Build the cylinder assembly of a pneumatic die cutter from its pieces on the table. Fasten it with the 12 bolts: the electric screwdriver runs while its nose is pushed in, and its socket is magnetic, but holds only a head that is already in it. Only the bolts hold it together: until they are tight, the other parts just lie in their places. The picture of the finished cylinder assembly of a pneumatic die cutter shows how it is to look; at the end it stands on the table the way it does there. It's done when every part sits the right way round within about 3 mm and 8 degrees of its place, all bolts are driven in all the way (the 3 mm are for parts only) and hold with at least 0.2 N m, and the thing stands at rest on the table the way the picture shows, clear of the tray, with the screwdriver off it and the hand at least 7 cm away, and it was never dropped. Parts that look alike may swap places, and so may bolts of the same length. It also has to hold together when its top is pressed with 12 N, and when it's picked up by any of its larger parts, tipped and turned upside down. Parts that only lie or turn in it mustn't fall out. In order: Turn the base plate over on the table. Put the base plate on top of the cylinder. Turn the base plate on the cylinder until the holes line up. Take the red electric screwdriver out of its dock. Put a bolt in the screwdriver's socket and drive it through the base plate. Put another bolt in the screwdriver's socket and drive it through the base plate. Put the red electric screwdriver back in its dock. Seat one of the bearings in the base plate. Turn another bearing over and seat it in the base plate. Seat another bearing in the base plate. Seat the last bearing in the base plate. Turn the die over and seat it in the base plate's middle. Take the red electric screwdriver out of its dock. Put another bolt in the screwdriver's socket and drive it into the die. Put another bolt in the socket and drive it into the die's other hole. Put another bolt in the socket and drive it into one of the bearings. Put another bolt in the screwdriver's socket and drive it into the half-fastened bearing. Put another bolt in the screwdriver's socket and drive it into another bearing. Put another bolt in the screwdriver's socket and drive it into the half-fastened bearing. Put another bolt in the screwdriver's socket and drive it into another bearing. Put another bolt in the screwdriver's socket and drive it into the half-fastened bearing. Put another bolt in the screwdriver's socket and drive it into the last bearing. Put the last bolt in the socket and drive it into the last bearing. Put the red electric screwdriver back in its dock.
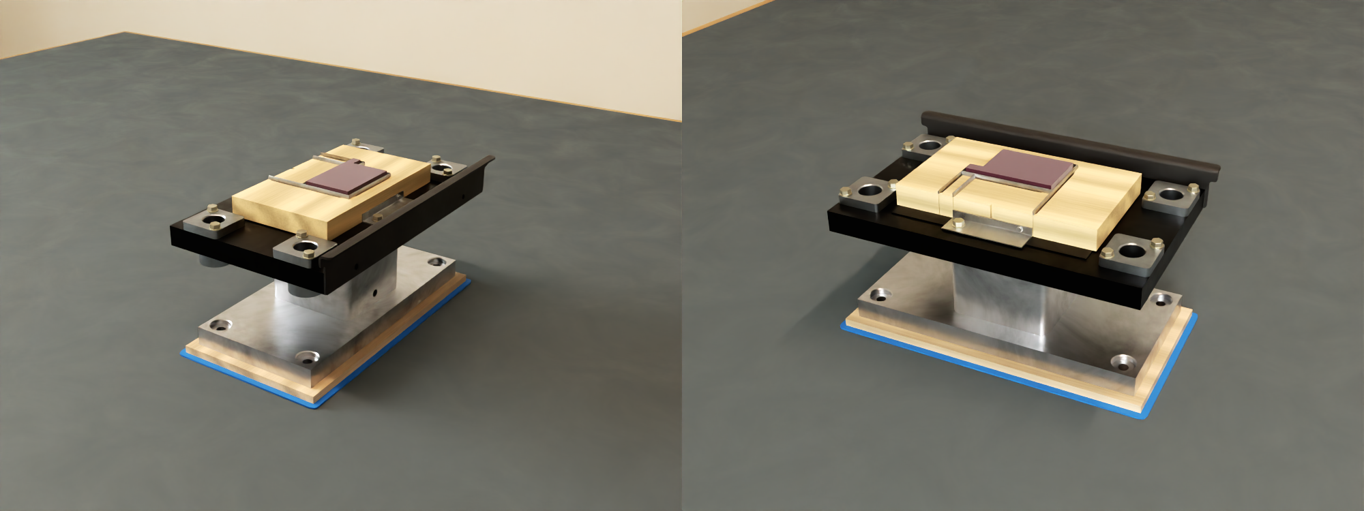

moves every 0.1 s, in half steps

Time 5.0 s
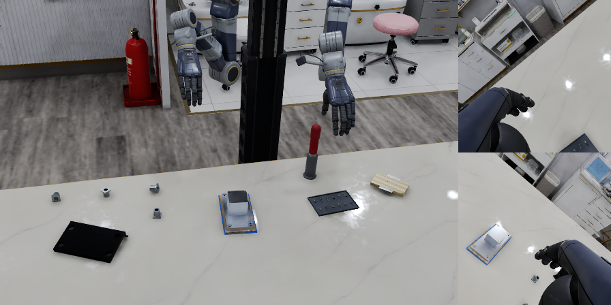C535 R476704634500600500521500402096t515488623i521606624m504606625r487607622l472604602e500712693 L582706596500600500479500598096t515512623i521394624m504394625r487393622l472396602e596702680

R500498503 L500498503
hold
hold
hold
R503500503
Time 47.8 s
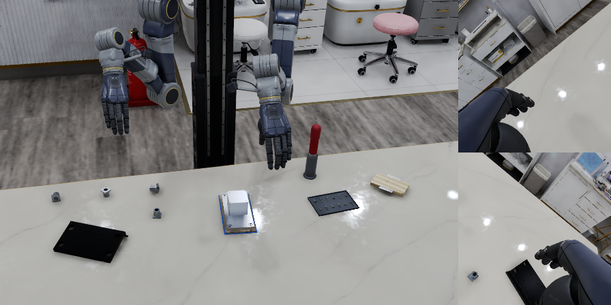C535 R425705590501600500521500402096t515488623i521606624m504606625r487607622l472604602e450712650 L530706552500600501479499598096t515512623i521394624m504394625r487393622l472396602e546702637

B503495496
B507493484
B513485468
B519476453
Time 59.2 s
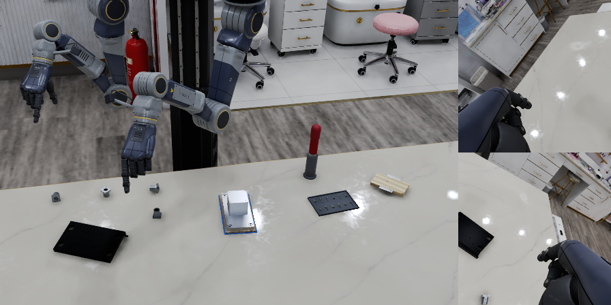C535 R363704602500600500478500402072t515488623i515606624m506544574r490540566l479539560e410712646 L443706524500600500522500598072t515512623i515395624m506456575r490460566l479461559e492702595

R503502494501502499500t500509502i500491502 L500504503501496501500t500491502i500515502
R504508484506502494500t500512501i500488501 L496512507504490501500t500488501
R506516466511504489500t500507501i500495501 L491524511510480501500t500494501i500505501
R510526448516508484500t500513502i500487502m500500498r500500498l500500498 L484538516514472503500t500485501i500509501m500500498r500499498l500499499
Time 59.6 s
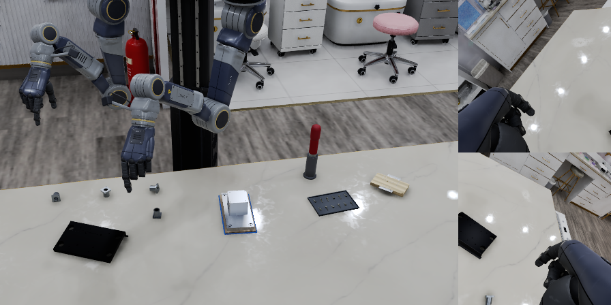C535 R364706599505600504476506403056t515498625i516595625m506544574r490540566l479539560e408712645 L442709525499600504514496599055t515502625i515408626m506456575r490460566l479461559e491702595

R513536431523512480500t501529500i501471500m500500497r500500497 L482548518517464503500t501470499i502526499m500500497r500500497l500500498
R514542418527514476500t502544495i503456494m500500497r500500497l501500497 L479556521520456503500t502456494i503542494m500500497r500500497l501500497
R516546411528516472500t502537492i503465491m500500497r500500497 L479564524523450503500t503461490i504537489m500500497r500500497l501499497
R519546405528516472500t499494499i498509500m500500502r500500502l500500502 L479570527524448504500t499522500i498477500m500500502r500500502l500500502
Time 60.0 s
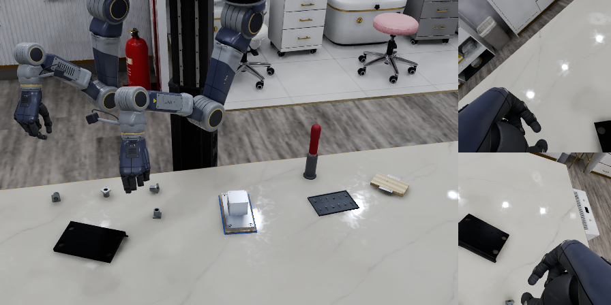C535 R367715582525594522470529409000t517538622i518554621m506544571r490540563l479539557e400710636 L437721530493598518482481597000t517461620i518447621m506456571r490460563l479461556e486701597

R520546404530514473500t498472503i497530504m500500503r500500502l500500502 L477570528524448507500m500500502r500500502l500500502
R517546407530516473500t498466503i497534504 L477568528523448509500
R517546412527516473500r500500501l500500501 L479566527521450510500m500500502r500500501l500500501
R514546418526516475500m500500501 L482564527518452513500
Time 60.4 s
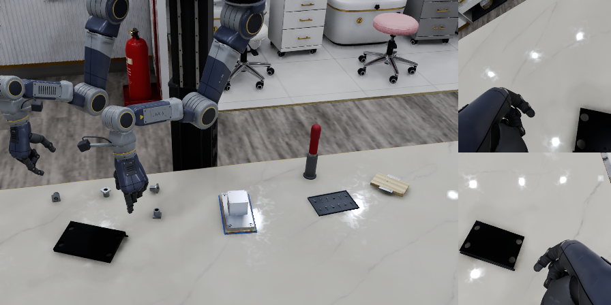C535 R372726562547579539470556423044t515507625i515588626m506544574r490540565l479539559e392704620 L431737536478593530449463578047t515495624i515411625m506456573r490460565l479461558e481699598

R516544422526514475500 L483558525514454514500m500500501l500500501
R517542427523514475500 L486552525513458516500
R519540431521516479500 L486550525511460517500
R517544441520520483500 L486556528511456517500
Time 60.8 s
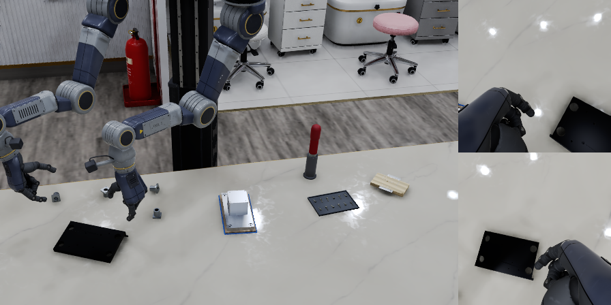C535 R375735546565560547475575439048t515504624i515589626m506544574r490540566l478539560e387693605 L426749541458586529432449554048t515497624i515410625m506456574r490460566l479461559e481700601

R518546456518528487500 L483564531513452518500
R516546484514536497500 L482562530513454518500
R513542510511542509500 L486552525510460516500
R511542531508548517500 L493534518507472510500
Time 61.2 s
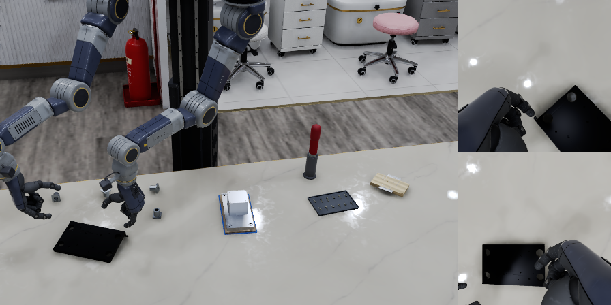C535 R379745540577552536464583457048t515504624i515589626m506544574r490540566l478539560e387691602 L421762546440578519426437524048t515497624i515410625m506456574r490460566l479461559e482702606

R514542542508554520500 L497518511504486507500
R517544545510556521500 L500506506501494504500
R518544544510554521500
R518542544510554521500
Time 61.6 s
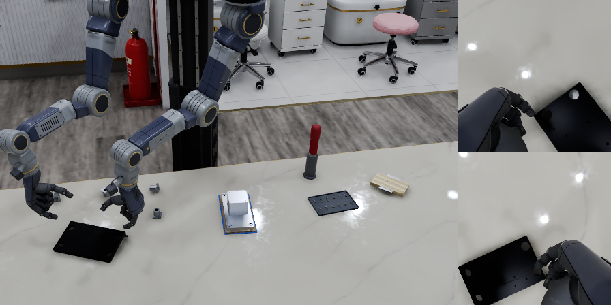C535 R382755548577563508439577483048t515504624i515589626m506544574r490540566l478539560e398704617 L421764548436575516427434517048t515497624i515410625m506456574r490460566l479461559e482703607

R517538545511552520500
R514532540510546518500
R513526530507538516500
R510520521504526510500
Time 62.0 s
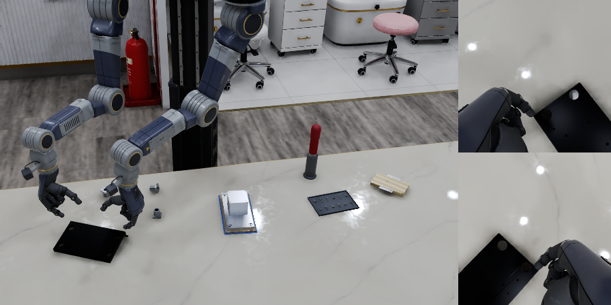C535 R384763556567573488428568511048t515504624i515589626m506544574r490540566l478539560e405709630 L421764548436575516427434518048t515497624i515410625m506456574r490460566l479461559e482703607

R507512513503516506500
R506504506503508503500
hold
R501498501
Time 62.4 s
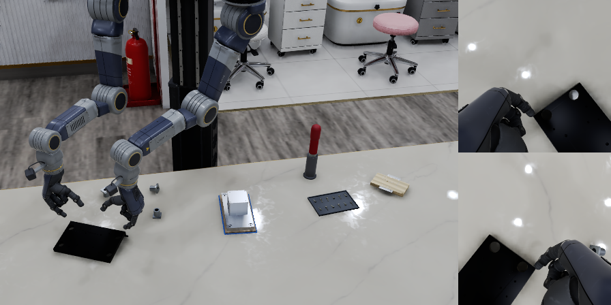C535 R385764557564575484427566518048t515504624i515589626m506544574r490540566l478539560e407710632 L421764548436575516427434518048t515497624i515410625m506456574r490460566l479461559e482703607

hold
hold
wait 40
R501500501 L501502501
R501508499 L499510501
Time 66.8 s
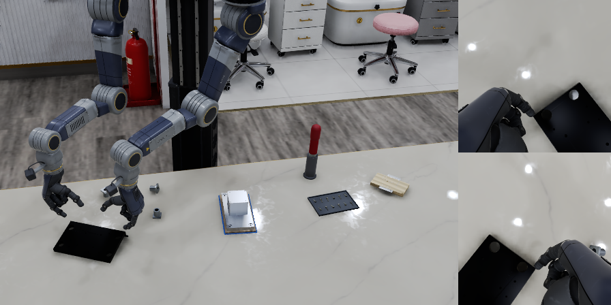C535 R385765557564575484427566518048t515504624i515589626m506544574r490540566l478539560e407710632 L421765548436575516427434518048t515497624i515410625m506456574r490460566l479461559e482703607

R501518496 L497520500
R501528496 L499530499
R501532496499500499500 L499534499
R501526499 L500526500
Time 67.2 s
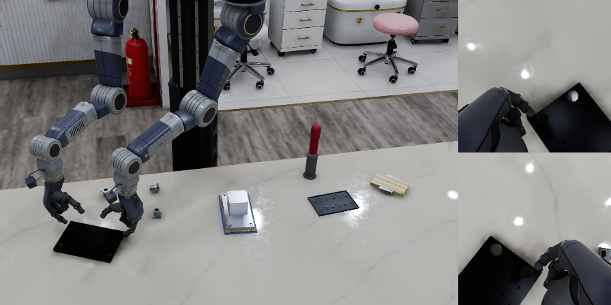C535 R385771556564575484427566518048t515504624i515589626m506544574r490540566l478539560e406710631 L420772547436575516427434518048t515497624i515410625m506456574r490460566l479461559e481702605

R501518501 L501518501
R503512503 L503512503
R503508503 L503506503
R503504503 L503504500
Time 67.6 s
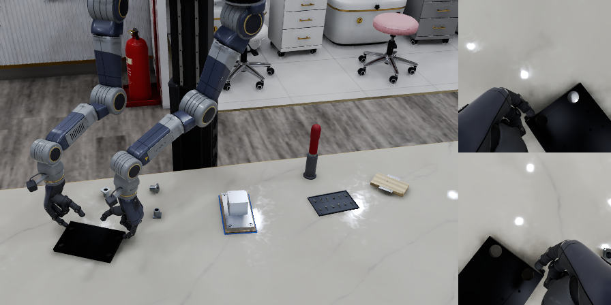C535 R385774556564575484427566518048t515504624i515589626m506544574r490540566l478539560e406710631 L420774547436575516427434518048t515497624i515410625m506456574r490460566l479461559e481701605

R501502501
hold
hold
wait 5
R504500501 L500500503
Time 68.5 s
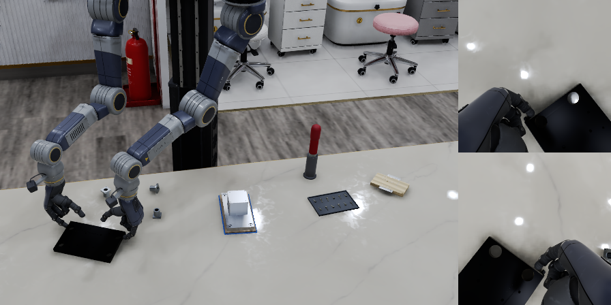C535 R385774556564575484427566518048t515504624i515589626m506544574r490540566l478539560e406710631 L420774547436575516427434518048t515497624i515410625m506456574r490460566l479461559e481701604

R508500500 L496500504
R514498500 L490498504
R516498499 L487498504
R516500499i501498500 L487498504
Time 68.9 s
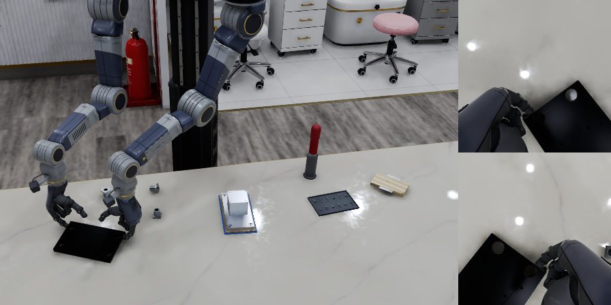C535 R387774555564575483427566518050t515504624i514594625m506544574r490540566l478539560e407710631 L418774548437576516426435518051t515497624i514406624m506456574r490460566l479461559e480701604

R516500499 L487498504i501504501
R514500500i501493500 L489500506i501507501
R513502499i501491501 L489500506i501509502
R513502499i501489501 L487500504i501511502
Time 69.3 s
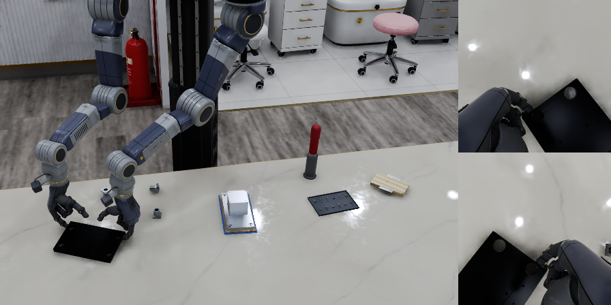C535 R388774555563576484426565518052t514504624i515597624m506544574r490540566l478539560e407710631 L417774548437576516426436518052t515497624i515402624m506456574r490460566l479461559e479700604

R516502499i501487502 L487500504i501513502
R516502499i501485502 L487500504i501516502
R516502499i501483502 L486498506i501518502
R517502497i501481502 L486498506i501520502
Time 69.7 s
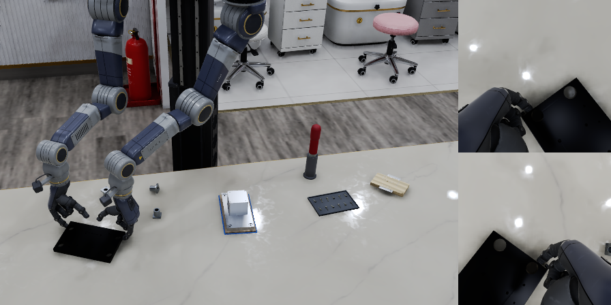C535 R388774555563576484426565518052t514504624i515599624m506544574r490540566l478539560e407710631 L417774548438577516425436518053t515497624i515401624m506456574r490460566l479461559e478699603

R518502499i501479502 L484498507i501521502
Ri501477502 L483498506i502523502
R518502499i501475502 Li502525502
Ri502473502 L483498506i502527501
Ri502472502 Li502528501
R520500497i502470502 L483496506i502530501
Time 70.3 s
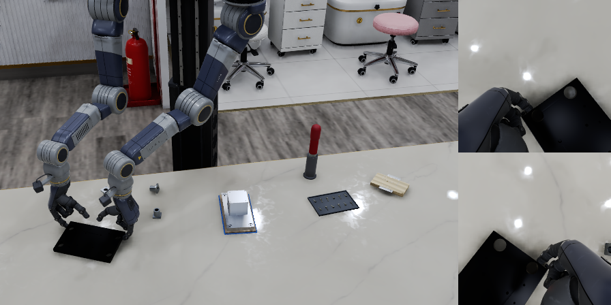C535 R388774555562577484425564519052t514504624i515598624m506544574r490540566l478539560e407710631 L417775548439578516424437518052t515497624i515402624m506456574r490460566l479461559e478699603

R520498497i502468501 L480494506i502531500
R520496497i502467501 L482490504i502532500
R518492496i502465500 L480486503i502533500
R520490494i503464500 L480486503i502535499
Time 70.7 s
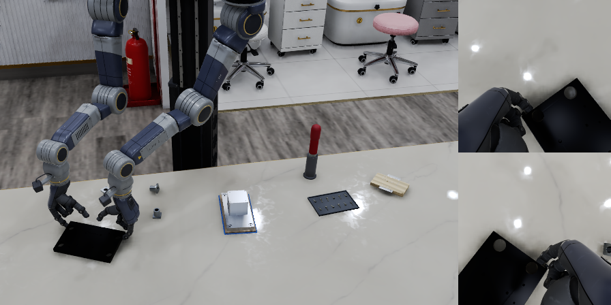C535 R388773555562577484425564519052t514504624i515598624m506544574r490540566l478539560e407710631 L417774548439578516424437517052t515497624i515403624m506456574r490460566l479461559e478699603

R520490494i503463499 L480484503i502536499
Li502537499
R521496496i502463499 L482488504
R521496496i502462498 Li503537498
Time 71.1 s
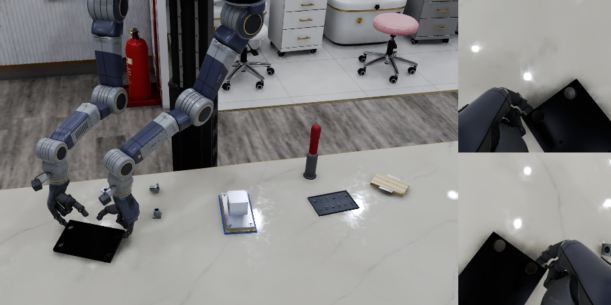C535 R388772555562577484425564519052t514504624i515597624m506544574r490540566l478539560e407710631 L417773548439578516424437518051t515497624i514405624m506456574r490460566l479461559e478700603

hold
Ri503462498 Li503536498
Li503536498
Ri503462497
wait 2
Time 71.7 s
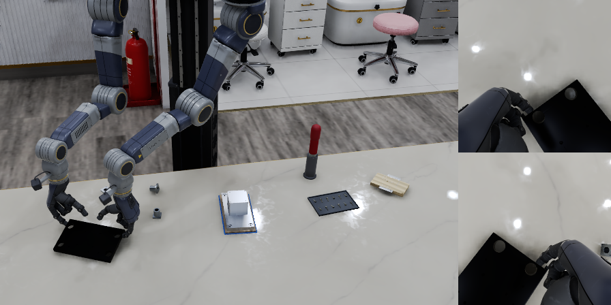C535 R387772555562577484425564519050t515504624i515595624m506544574r490540566l478539560e407710631 L417773548439578516424437517051t515497624i515405625m506456574r490460566l479461559e478700603

hold
Li503536497
hold
R524496493 L477488503
R524490490 L476484501i503536497
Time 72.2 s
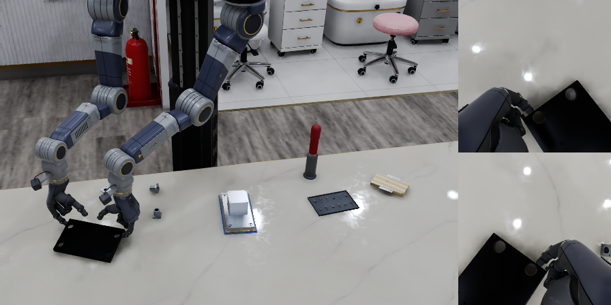C535 R387771554562577484425564519050t515504624i514594624m506544574r490540566l478539560e407710631 L417772547439578516424437517050t515497624i515407624m506456574r490460566l479461559e478700603

R523480486 L475474497
R523470483 L473464493
R521464476 L472458486
R520464469 L469458480
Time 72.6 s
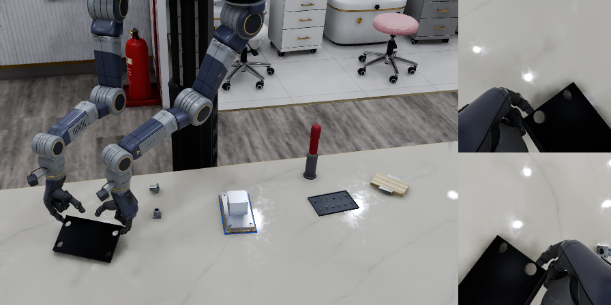C535 R387765551561577484425564519050t515504624i514595624m506544574r490540566l478539560e406709628 L417766544439578516424437517050t515497624i515407624m506456574r490460566l479461559e477699602

R517464463 L468458476i503535498
R516466462 L468460473
R514470460 L469464472
R517474458 L469468469i503534498
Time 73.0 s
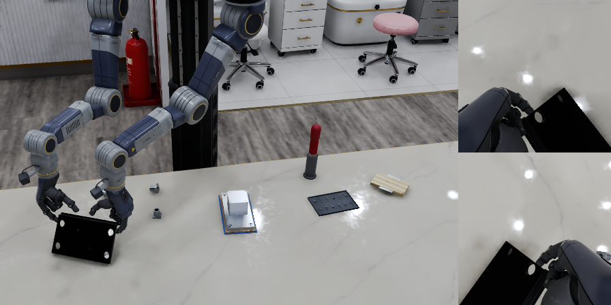C535 R385758544562577484425564519050t515504624i514594624m506544574r490540566l478539560e404706621 L415759538439578516424437517050t515497624i514407624m506456574r490460566l479461559e474694597

R517476455499496493500 L469474466i503534498
R518480453 L469478463
R518484453 L468482465
R518488456 L468486465
